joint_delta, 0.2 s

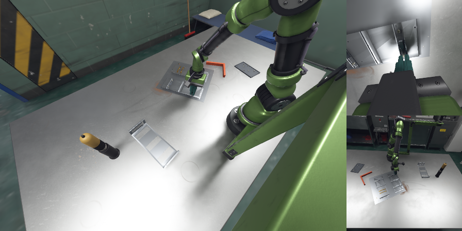R joints -53 25 -45 130 18 42 39, 305 64 36, 0 -1 -100, -90 -44 0, 5. Camera 31 455 531, 39 -35 -85, -66 -75 0

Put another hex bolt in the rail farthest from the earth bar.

R503504505502508494498495
